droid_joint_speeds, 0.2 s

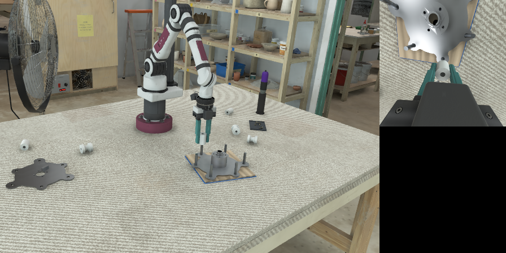R joints 3 31 114 -11 41 1, 362 -21 836, 0 0 -100, -26 -97 0, 29. Camera 1332 -920 1419, -70 60 -37, 63 77 6

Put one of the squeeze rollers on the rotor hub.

[0.01, 0.04, -0.01, 0.01, -0.03, 0.00, 0.75]
